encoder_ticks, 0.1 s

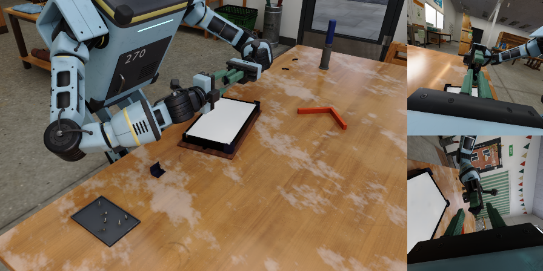R joints 69 40 -49 113 -54 37 -156, 451 -10 185, 1 100 0, 1 0 100, 50. L joints 73 44 -55 113 135 -35 108, 453 18 185, 0 -100 0, -100 0 0, 12. Torso joints 354. Base. Camera 1005 -856 645, -50 67 -55, 80 59 0
2829,2504,1485,3336,1435,2474,278,50,2881,2544,1418,3331,3581,1646,3273,12,354,0,0,2048

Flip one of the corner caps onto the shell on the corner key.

2831,2500,1481,3336,1430,2470,282,47,2881,2544,1418,3331,3581,1646,3273,11,354,0,0,2048
